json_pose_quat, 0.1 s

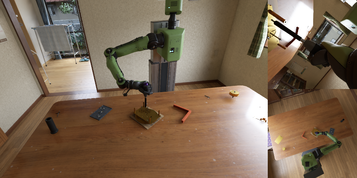R 434 -277 952, 90 43 -5, -43 90 -4, 0, tips 34 65 101, 20 37 68, 5 36 68, -10 33 62. Base. Camera 1178 -497 1440, -85 12 -51, 18 98 -6
{"arm": {"position": [0.434, -0.277, 0.952], "rotation": [0.674, -0.175, 0.704, 0.138], "gripper": 0.000, "thumb": [0.034, 0.065, 0.101], "index": [0.020, 0.037, 0.068], "middle": [0.005, 0.036, 0.068], "ring": [-0.010, 0.033, 0.062]}, "base": [0.000, 0.000, 0.000]}

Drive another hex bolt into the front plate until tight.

{"arm": {"position": [0.433, -0.278, 0.953], "rotation": [0.675, -0.173, 0.704, 0.139], "thumb": [0.033, 0.070, 0.099], "index": [0.022, 0.046, 0.055], "middle": [0.006, 0.043, 0.059], "ring": [-0.010, 0.043, 0.054]}}
